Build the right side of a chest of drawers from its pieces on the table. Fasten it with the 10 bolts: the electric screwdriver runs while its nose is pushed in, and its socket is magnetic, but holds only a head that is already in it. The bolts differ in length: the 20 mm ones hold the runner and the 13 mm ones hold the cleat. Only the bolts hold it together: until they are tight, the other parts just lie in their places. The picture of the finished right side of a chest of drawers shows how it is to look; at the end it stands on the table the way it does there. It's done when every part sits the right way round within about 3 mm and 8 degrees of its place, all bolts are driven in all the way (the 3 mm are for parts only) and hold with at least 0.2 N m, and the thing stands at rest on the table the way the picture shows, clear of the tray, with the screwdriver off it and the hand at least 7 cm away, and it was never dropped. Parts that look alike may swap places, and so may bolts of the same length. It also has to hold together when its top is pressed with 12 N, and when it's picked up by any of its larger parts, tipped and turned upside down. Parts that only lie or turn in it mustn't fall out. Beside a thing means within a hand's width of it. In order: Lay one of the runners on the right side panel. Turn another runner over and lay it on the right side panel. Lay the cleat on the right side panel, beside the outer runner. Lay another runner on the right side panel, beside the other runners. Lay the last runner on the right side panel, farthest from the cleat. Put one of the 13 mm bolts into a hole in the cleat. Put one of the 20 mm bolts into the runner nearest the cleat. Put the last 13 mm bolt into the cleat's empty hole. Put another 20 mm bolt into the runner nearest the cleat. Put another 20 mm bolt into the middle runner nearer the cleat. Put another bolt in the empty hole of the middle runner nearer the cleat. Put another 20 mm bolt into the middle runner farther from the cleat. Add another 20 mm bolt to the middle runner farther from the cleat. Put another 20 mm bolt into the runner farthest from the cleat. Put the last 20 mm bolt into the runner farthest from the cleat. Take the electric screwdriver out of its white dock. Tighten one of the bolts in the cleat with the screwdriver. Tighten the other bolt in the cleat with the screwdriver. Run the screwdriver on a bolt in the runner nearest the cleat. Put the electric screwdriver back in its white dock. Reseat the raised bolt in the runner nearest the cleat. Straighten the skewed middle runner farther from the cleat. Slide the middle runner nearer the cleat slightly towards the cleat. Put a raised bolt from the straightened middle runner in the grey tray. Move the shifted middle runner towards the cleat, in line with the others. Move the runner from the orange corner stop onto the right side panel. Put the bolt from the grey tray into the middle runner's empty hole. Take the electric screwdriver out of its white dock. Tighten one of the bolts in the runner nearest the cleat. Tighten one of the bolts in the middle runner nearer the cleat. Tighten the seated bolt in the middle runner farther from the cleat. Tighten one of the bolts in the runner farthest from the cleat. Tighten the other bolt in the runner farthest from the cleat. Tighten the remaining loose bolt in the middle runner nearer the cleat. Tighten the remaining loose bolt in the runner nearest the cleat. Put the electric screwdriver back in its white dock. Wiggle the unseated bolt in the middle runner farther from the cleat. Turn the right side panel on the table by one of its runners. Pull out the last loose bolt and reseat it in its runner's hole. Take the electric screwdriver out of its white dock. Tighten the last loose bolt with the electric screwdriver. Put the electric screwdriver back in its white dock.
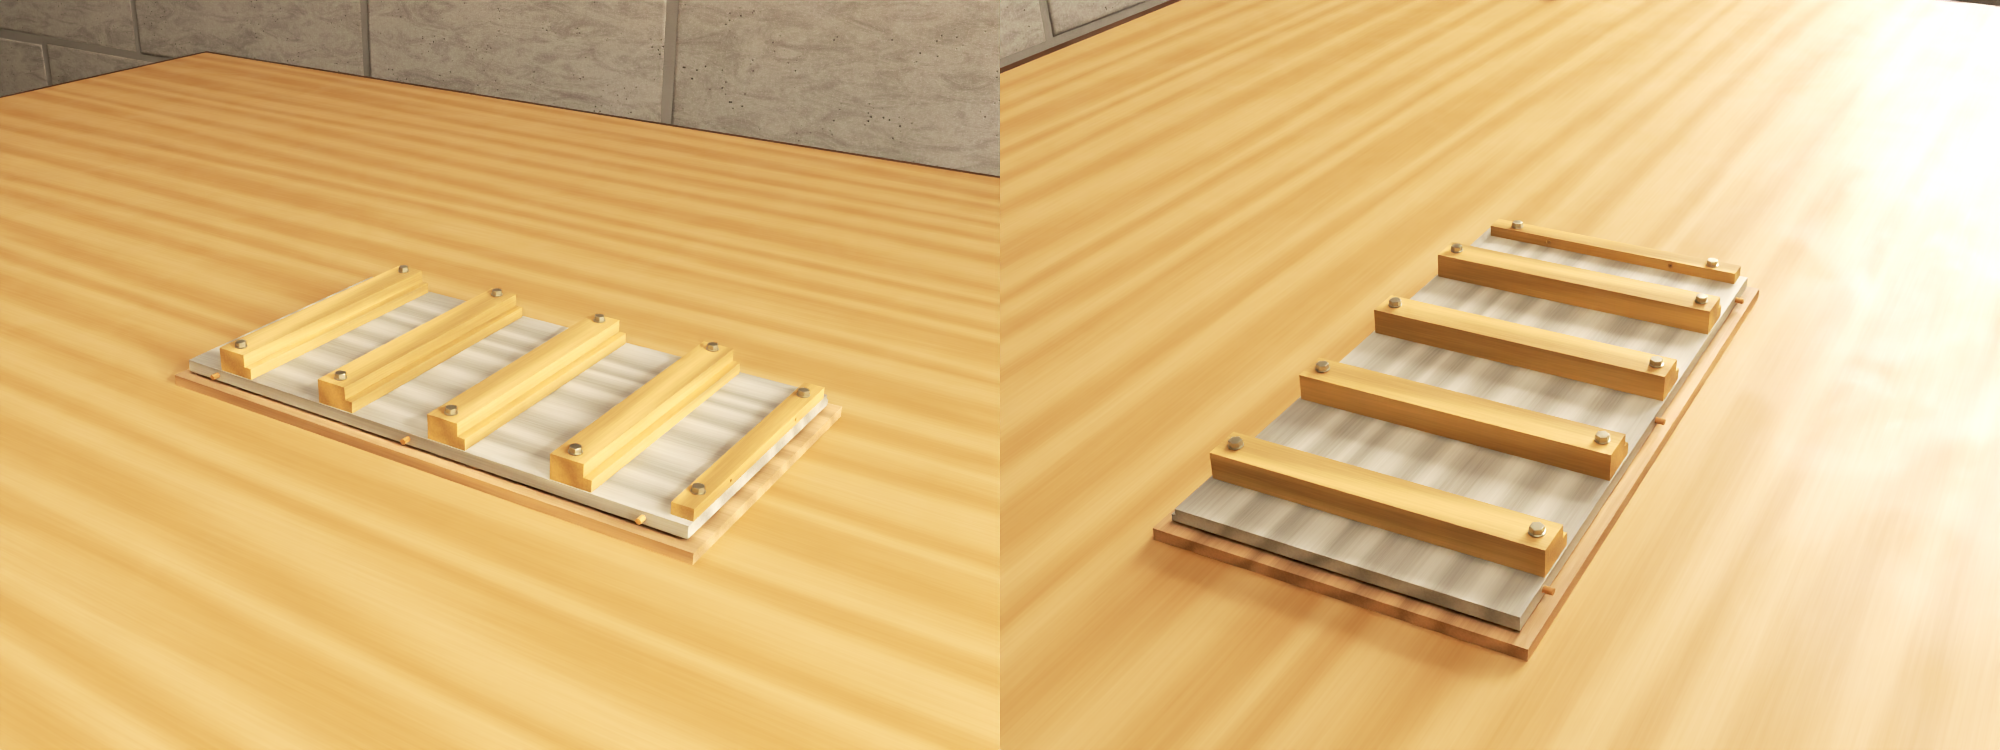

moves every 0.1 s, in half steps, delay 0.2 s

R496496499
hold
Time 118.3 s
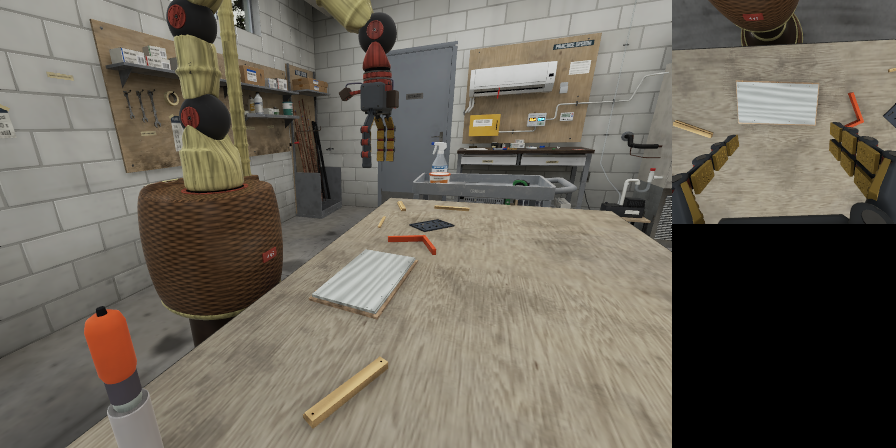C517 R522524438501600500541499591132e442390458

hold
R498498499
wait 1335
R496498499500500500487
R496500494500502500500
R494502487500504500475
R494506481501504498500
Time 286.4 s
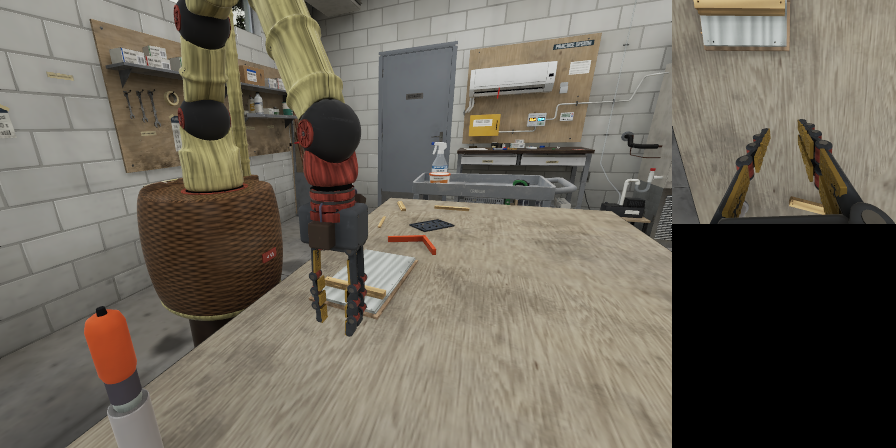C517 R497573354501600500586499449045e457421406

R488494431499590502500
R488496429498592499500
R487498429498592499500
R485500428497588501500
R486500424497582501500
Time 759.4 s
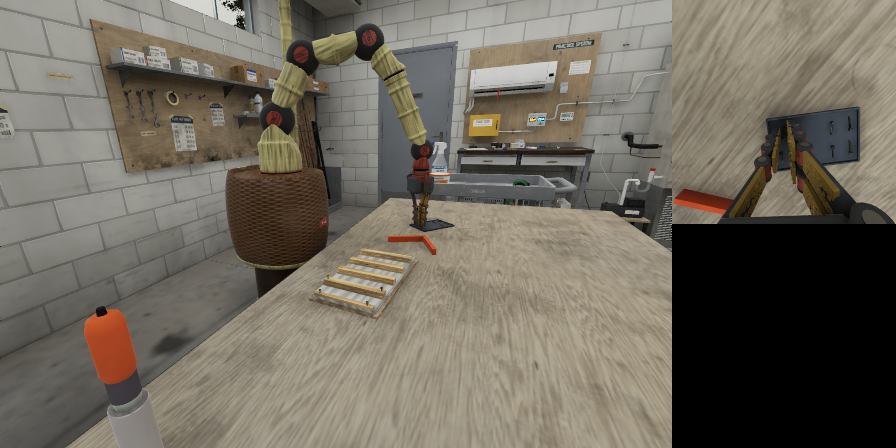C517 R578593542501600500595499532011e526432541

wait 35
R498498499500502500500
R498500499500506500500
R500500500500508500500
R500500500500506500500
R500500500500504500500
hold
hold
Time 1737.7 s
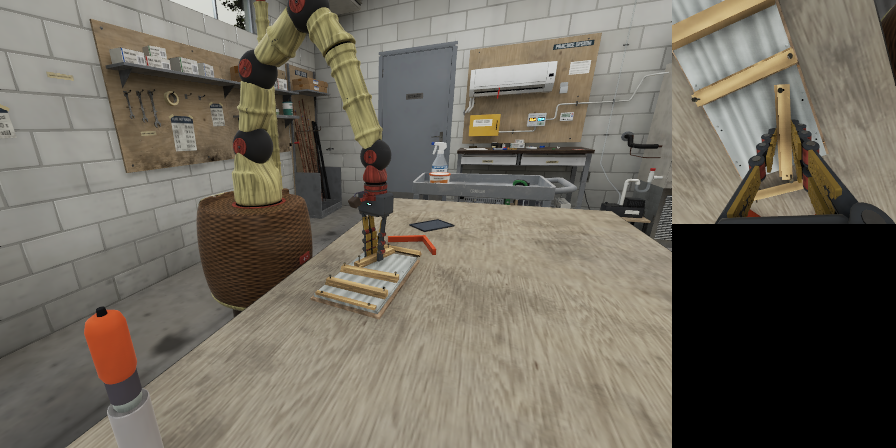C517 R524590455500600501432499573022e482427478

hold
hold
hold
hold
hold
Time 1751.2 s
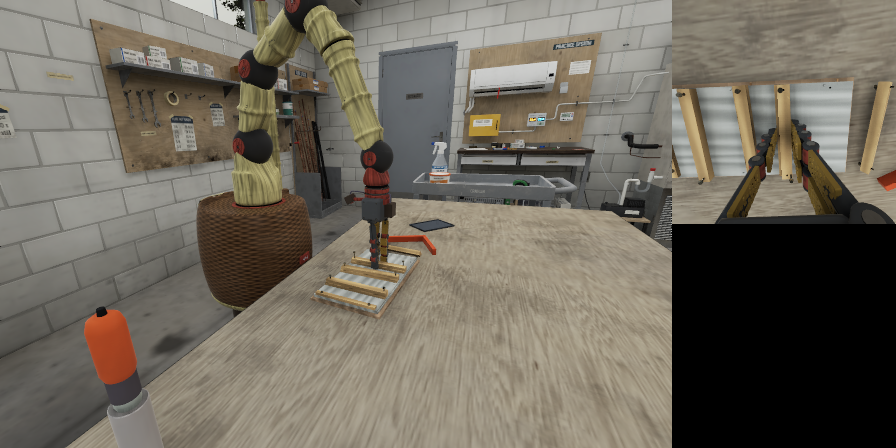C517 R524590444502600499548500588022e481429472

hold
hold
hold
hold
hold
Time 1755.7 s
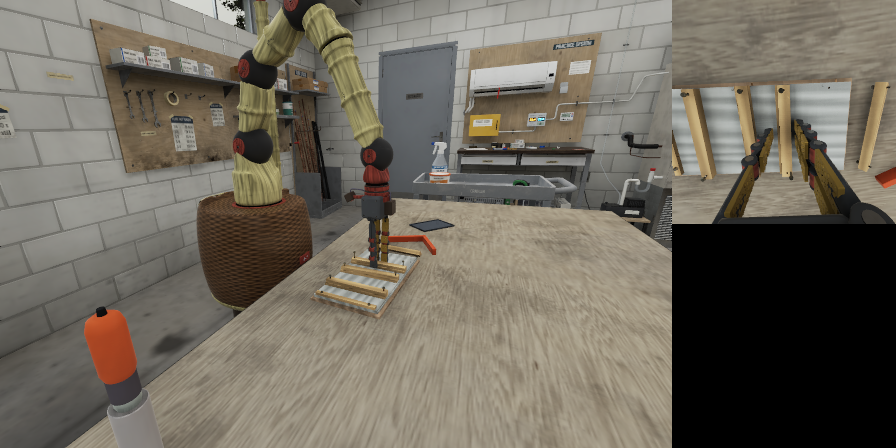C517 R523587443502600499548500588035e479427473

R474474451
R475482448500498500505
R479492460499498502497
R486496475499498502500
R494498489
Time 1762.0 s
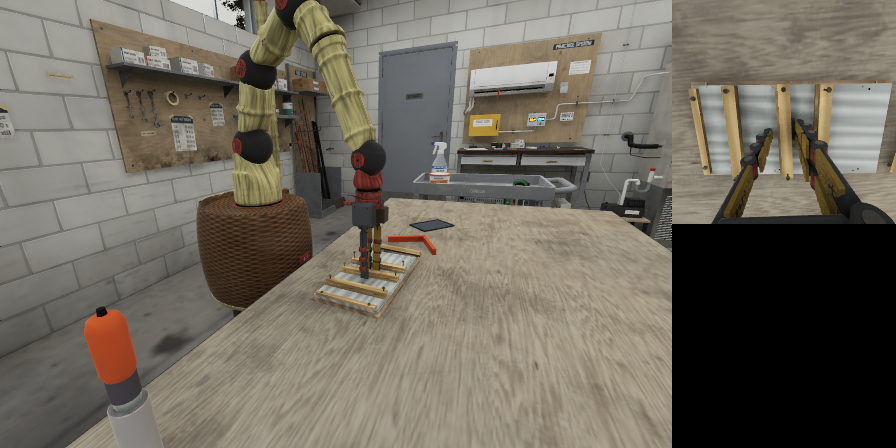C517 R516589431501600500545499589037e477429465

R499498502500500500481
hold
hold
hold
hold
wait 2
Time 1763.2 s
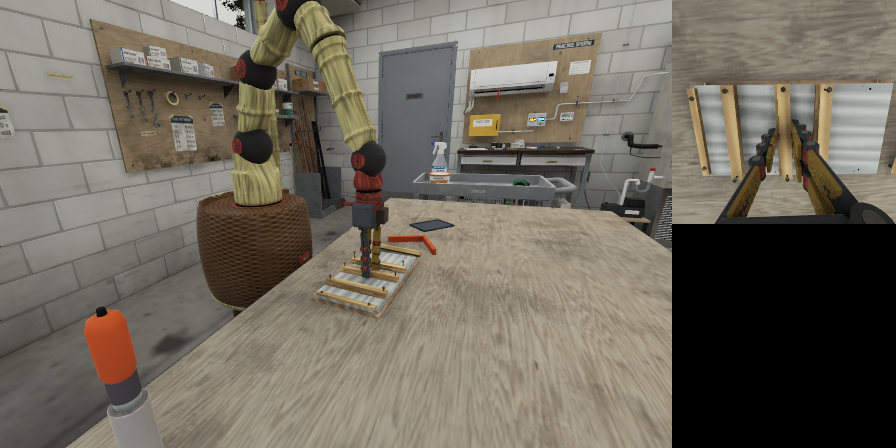C517 R516590431501600500545499589022e477429465

hold
hold
hold
hold
hold
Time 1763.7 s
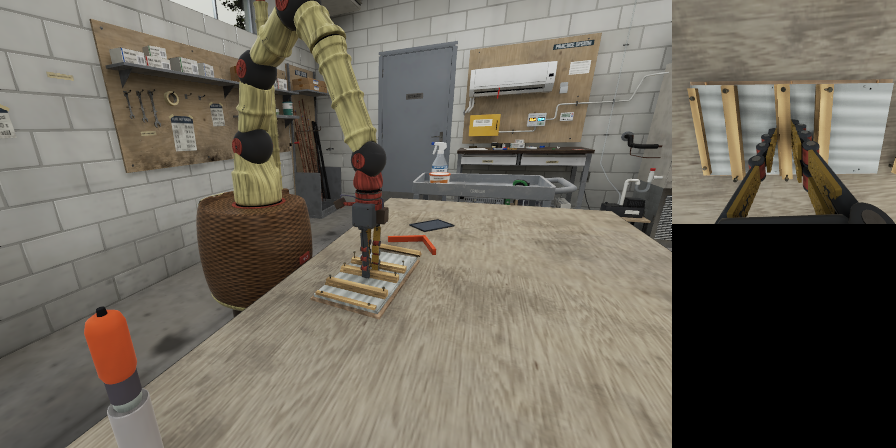C517 R516590430501600500545499589022e477429465

hold
hold
hold
hold
hold
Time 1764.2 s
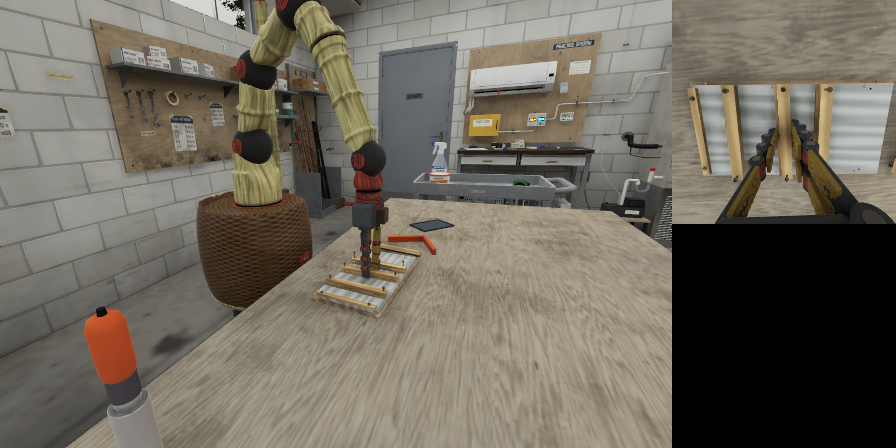C517 R516590430501600500545499589022e477429465

hold
hold
hold
hold
hold
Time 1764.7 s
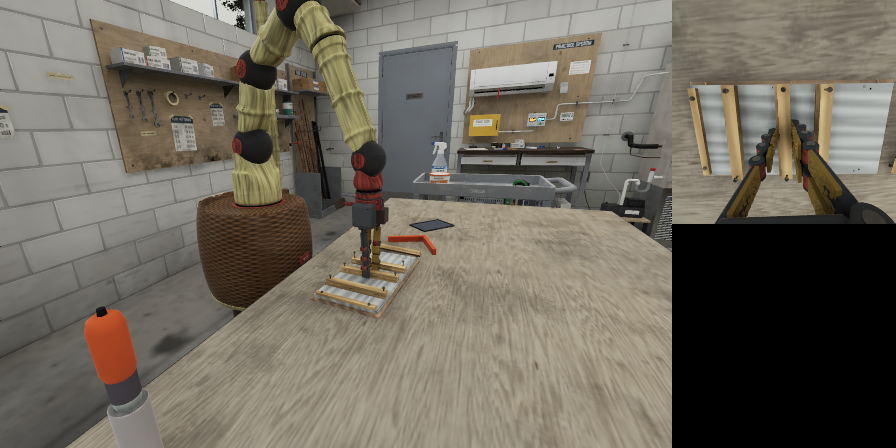C517 R516590430501600500545499589022e477429465

hold
hold
hold
hold
hold
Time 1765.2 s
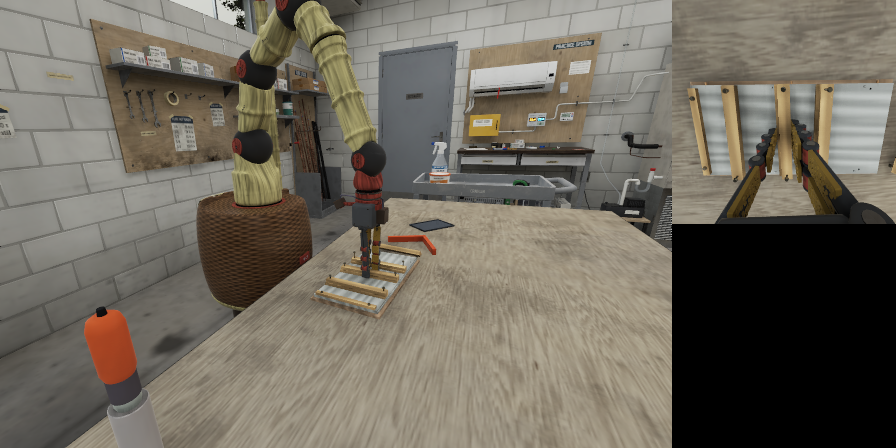C517 R516590430501600500545499589022e477429465

hold
hold
hold
hold
hold
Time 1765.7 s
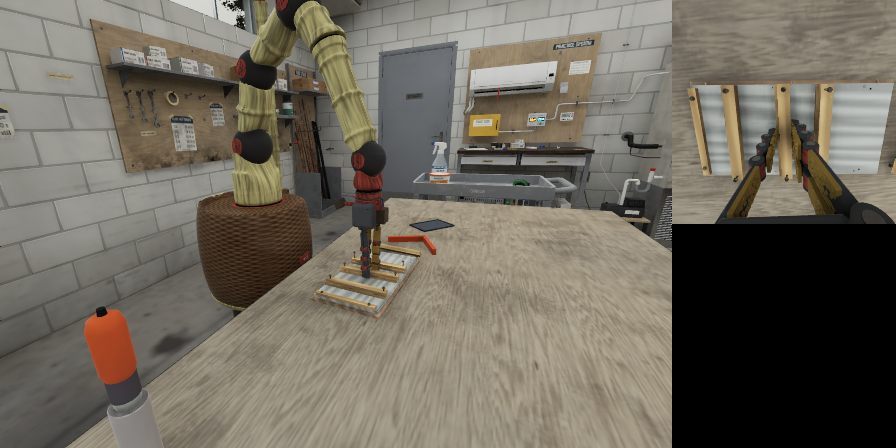C517 R516590430501600500545499589022e477429465

hold
hold
hold
hold
hold
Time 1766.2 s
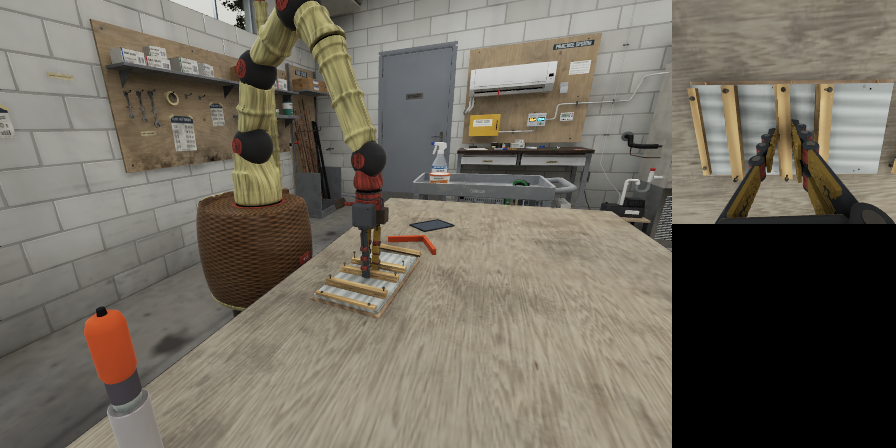C517 R516590430501600500545499589022e477429465

hold
hold
hold
hold
hold
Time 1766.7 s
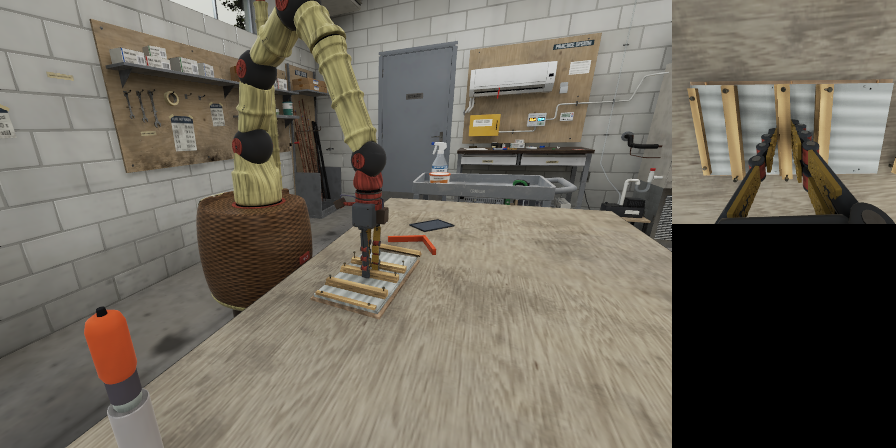C517 R516590430501600500545499589022e477429465

hold
hold
hold
hold
hold
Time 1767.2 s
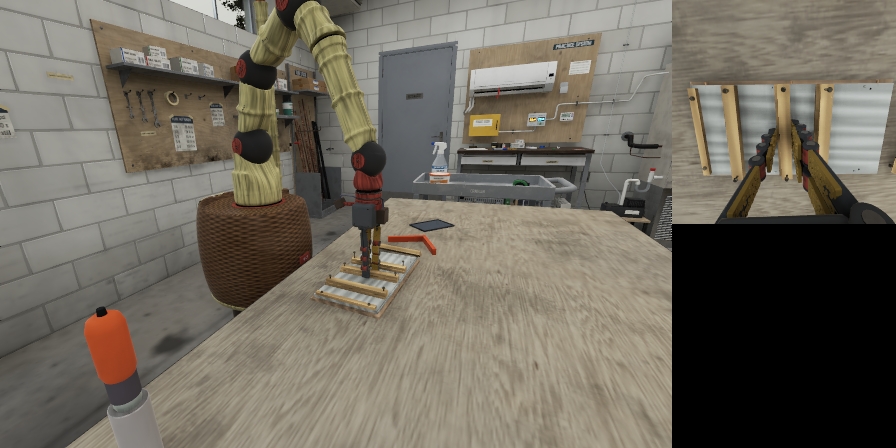C517 R516590430501600500545499589022e477429465

hold
hold
hold
hold
R499494502
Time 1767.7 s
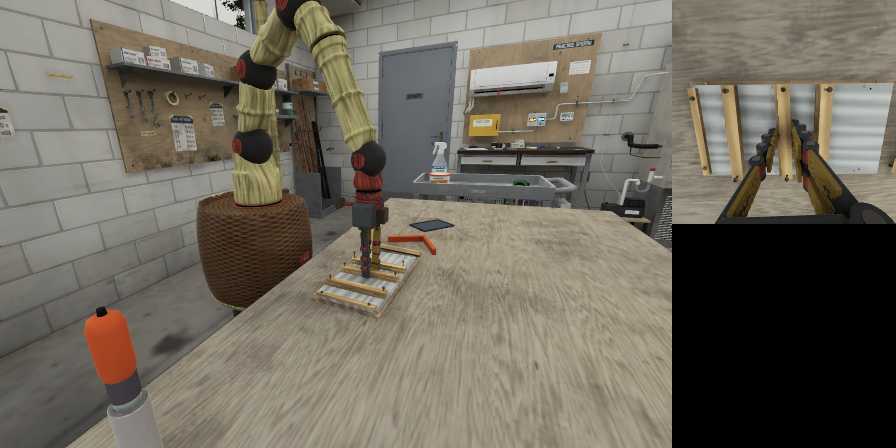C517 R516590430501600500545499589022e477429465

R499492502
R497490501
R497488501
R496488499
R495492496500502500500
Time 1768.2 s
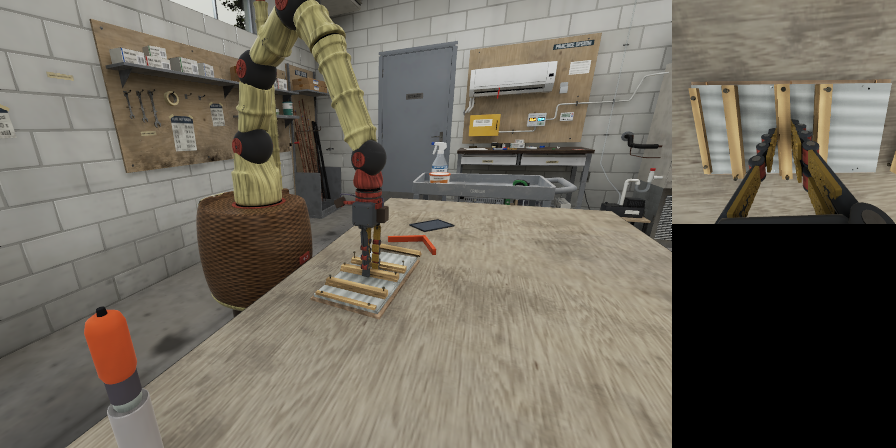C517 R516589431501600500545499589022e477429465

R494496493500504500500
R495498492500504500500
R495498492
R496498494500502500500
R497496497
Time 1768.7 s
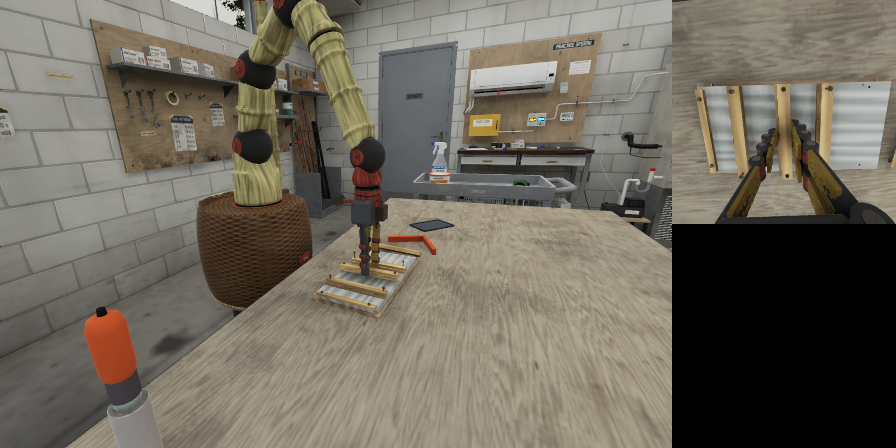C517 R516587429501600500547499588022e476428465

hold
hold
hold
hold
hold
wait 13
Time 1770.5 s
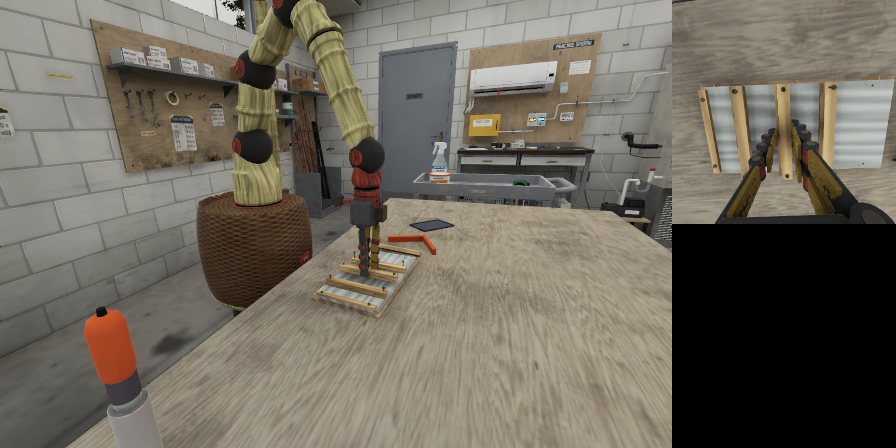C517 R515587428501600500548499588022e475428464

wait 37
R499500502499500497500
R499504504498500495500
R497506503
R497504501499500497500
R497504501
hold
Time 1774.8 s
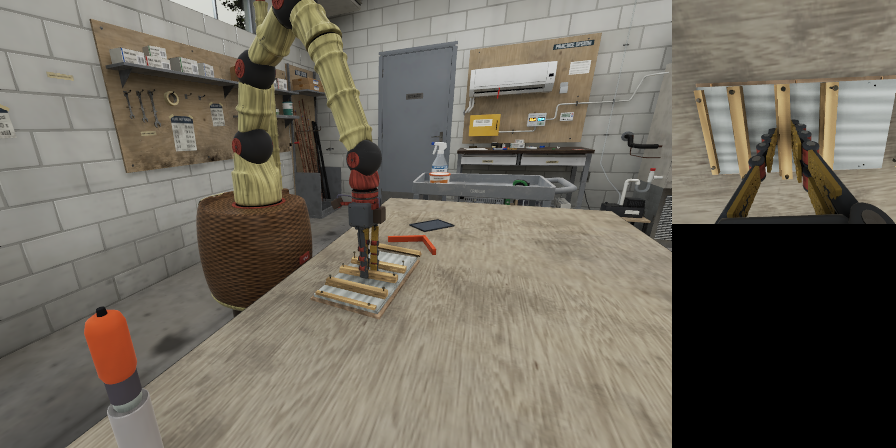C517 R515589428503600499548499588022e475429464

R499500504
hold
hold
hold
hold
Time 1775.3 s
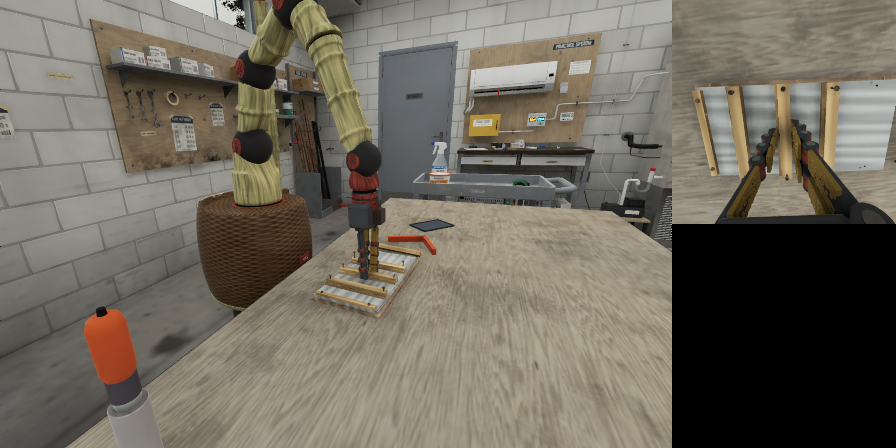C517 R515589428503600499548499588022e476429464

hold
hold
hold
hold
hold
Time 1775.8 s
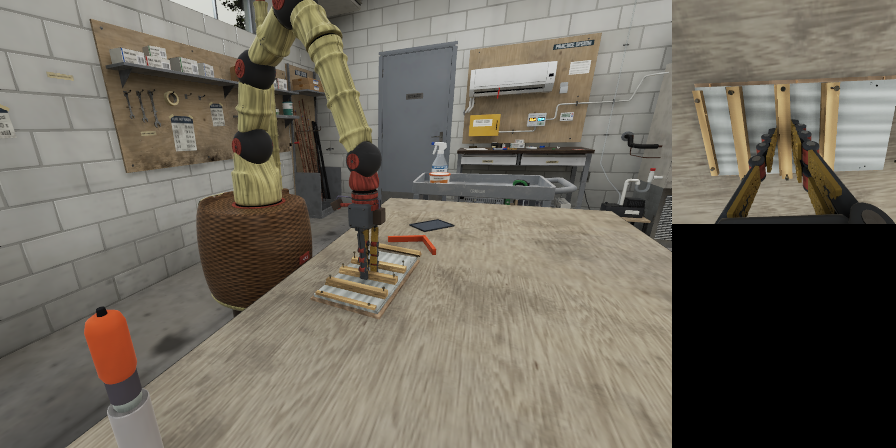C517 R515589428503600499548499588022e476429464

hold
hold
hold
hold
hold
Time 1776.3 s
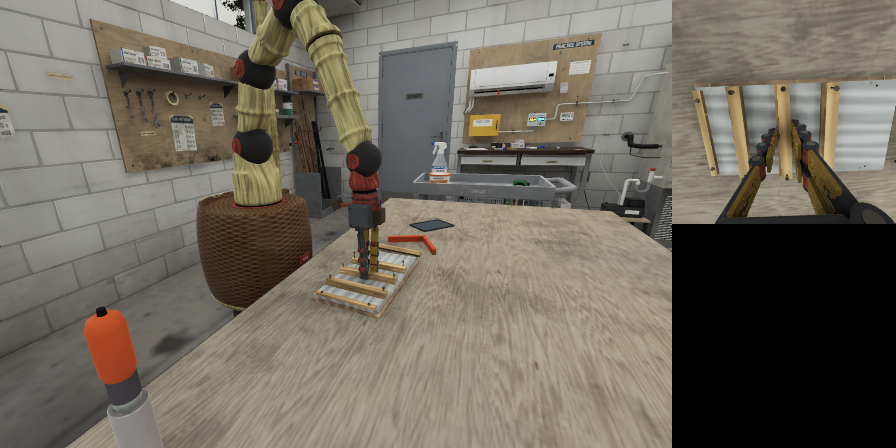C517 R515589428503600499548499588022e476429464

hold
hold
hold
hold
hold
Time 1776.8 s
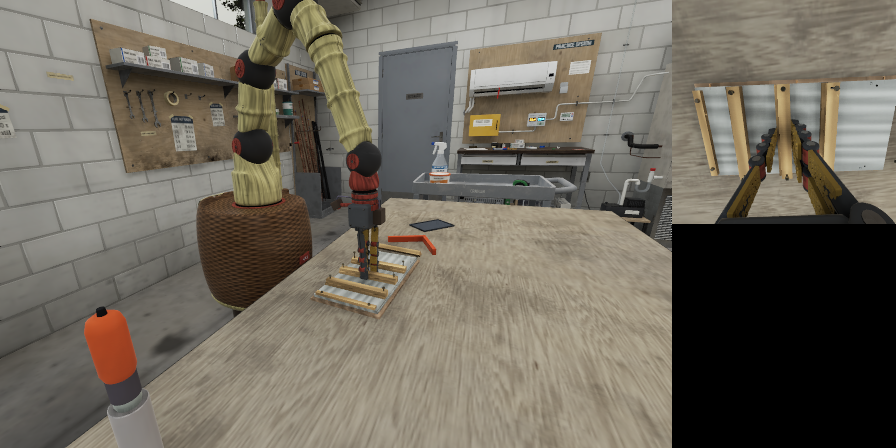C517 R515589428503600499548499588022e476429464

hold
hold
hold
hold
hold
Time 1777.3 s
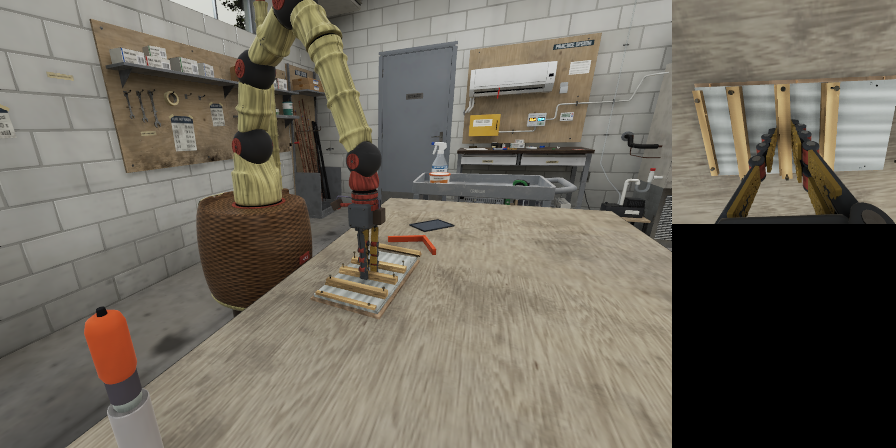C517 R515589428503600499548499588022e476429464

hold
hold
hold
hold
hold
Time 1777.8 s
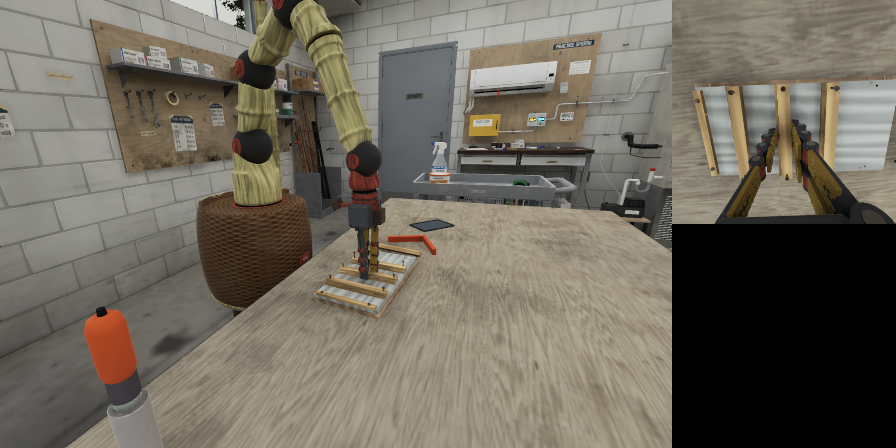C517 R515589428503600499548499588022e476429464

hold
hold
hold
hold
hold
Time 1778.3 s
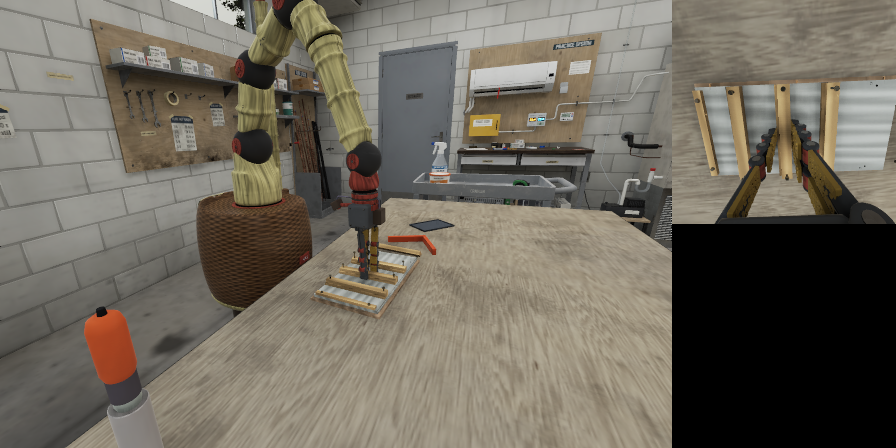C517 R515589428503600499548499588022e476429464

hold
hold
hold
hold
hold
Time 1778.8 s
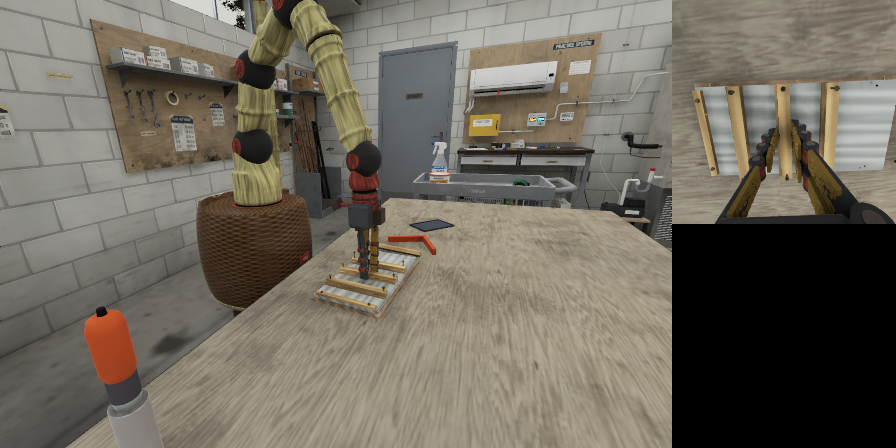C517 R515589428503600499548499588022e476429464

hold
hold
hold
hold
hold
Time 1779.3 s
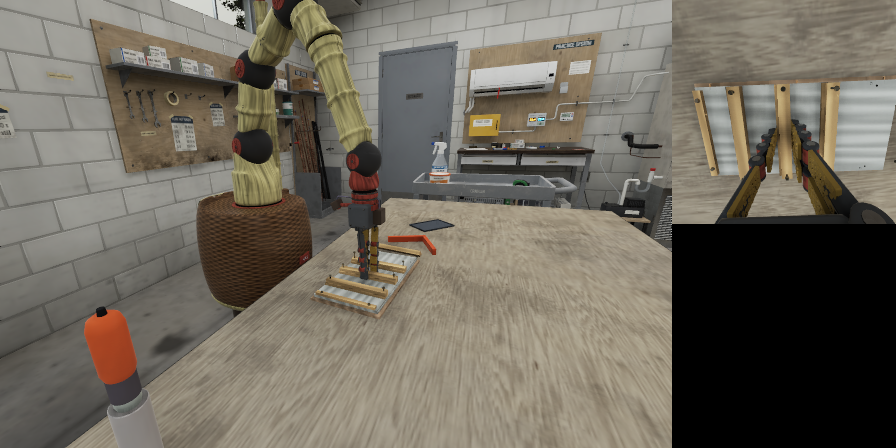C517 R515589428503600499548499588022e476429464

hold
hold
hold
hold
hold
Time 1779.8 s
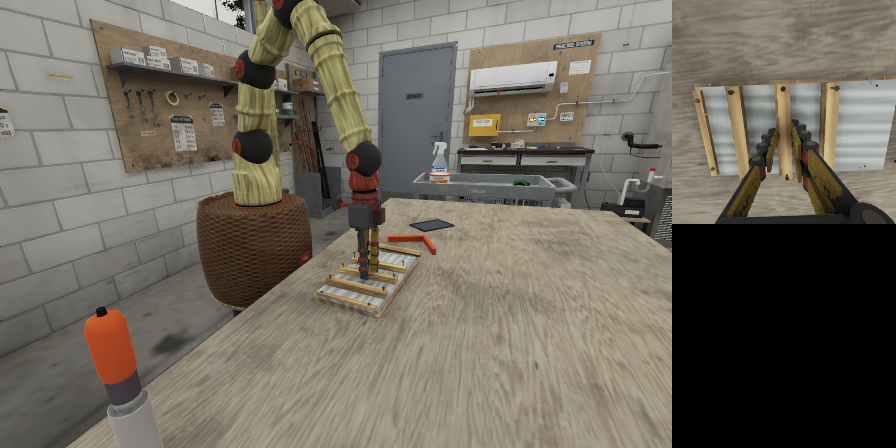C517 R515589428503600499548499588022e476429464

hold
hold
hold
hold
hold
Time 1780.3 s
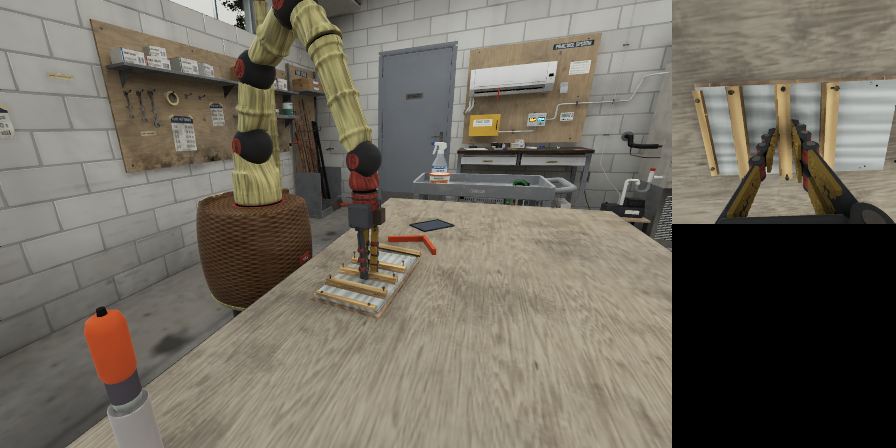C517 R515589428503600499548499588022e476429464

hold
hold
hold
hold
hold
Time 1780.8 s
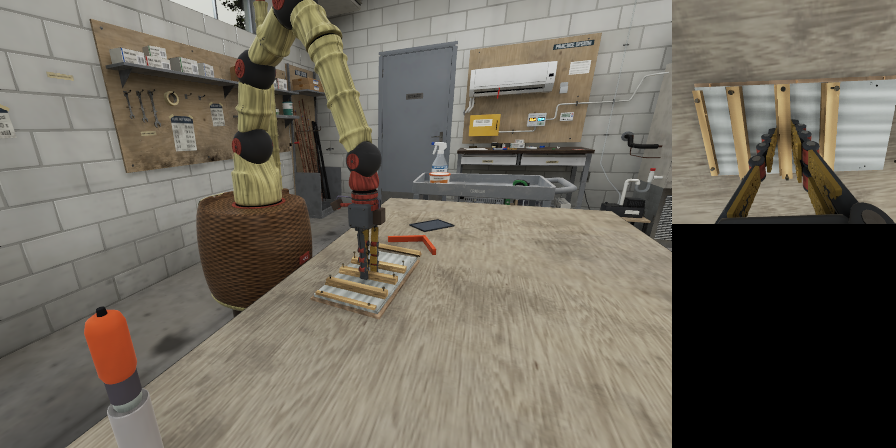C517 R515589428503600499548499588022e476429464

hold
hold
hold
hold
hold
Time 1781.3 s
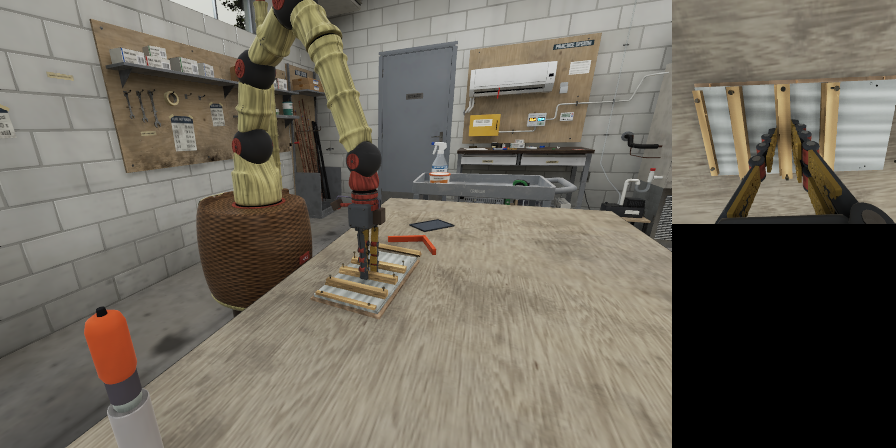C517 R515589428503600499548499588022e476429464

hold
hold
hold
hold
hold
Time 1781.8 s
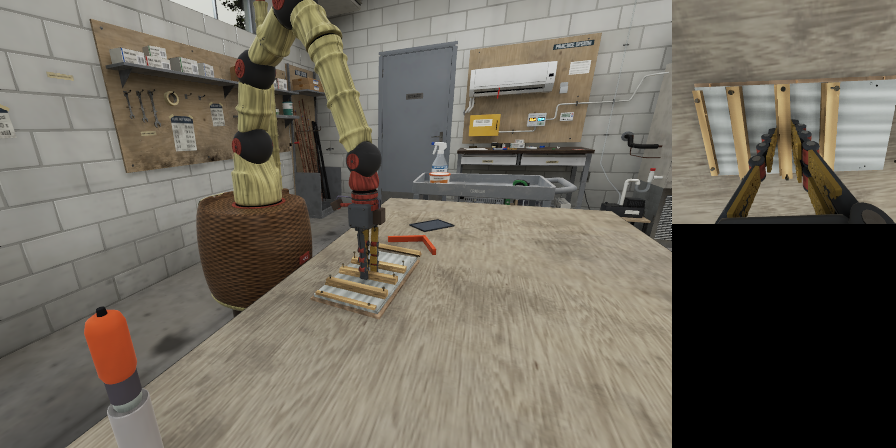C517 R515589428503600499548499588022e476429464

hold
hold
hold
hold
hold
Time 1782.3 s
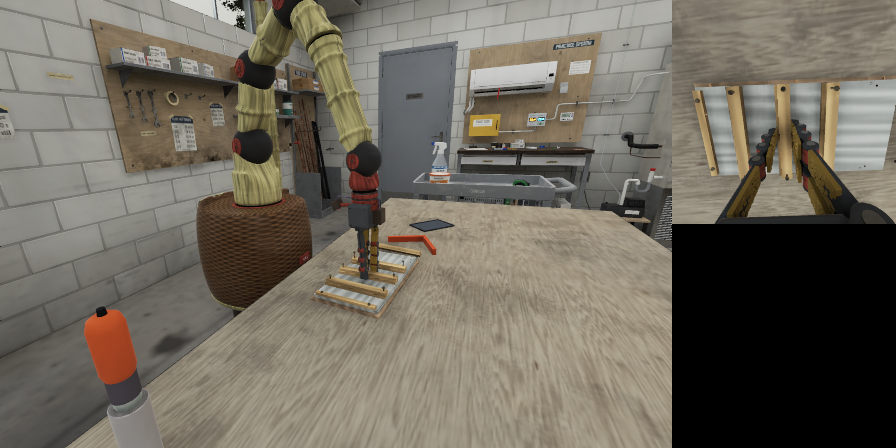C517 R515589428503600499548499588022e476429464

hold
hold
hold
hold
hold
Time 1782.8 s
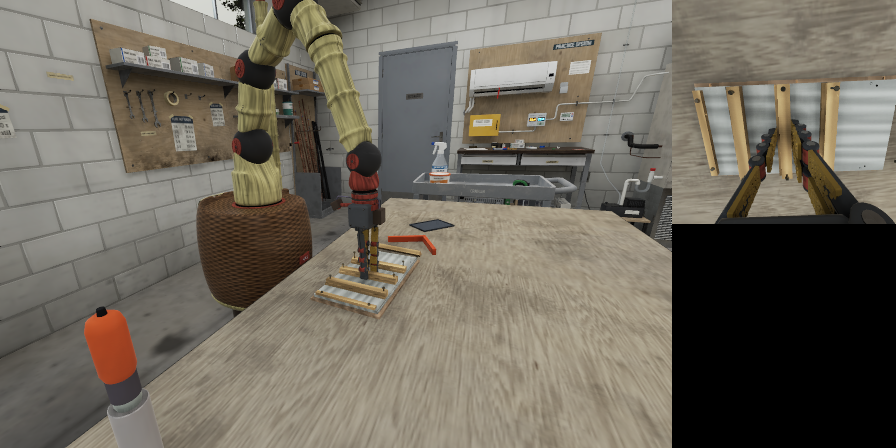C517 R515589428503600499548499588022e476429464

hold
hold
hold
R499500502500500500514
R499500502500500500513
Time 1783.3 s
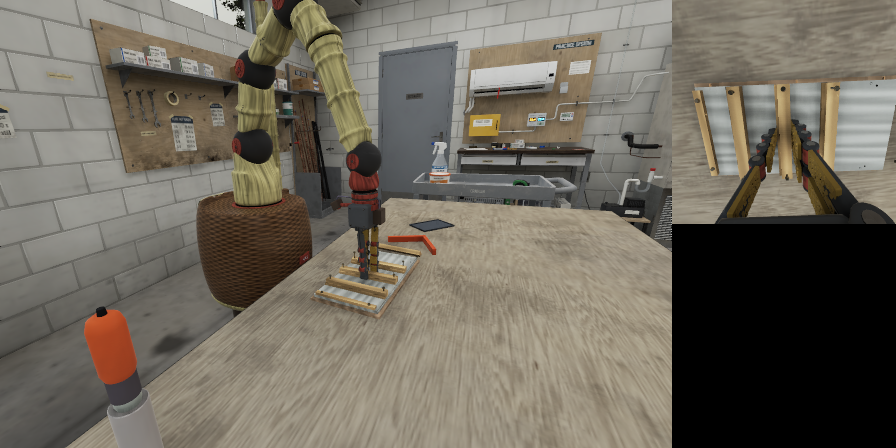C517 R515589428503600499548499588022e476429464

hold
hold
hold
hold
R497492501
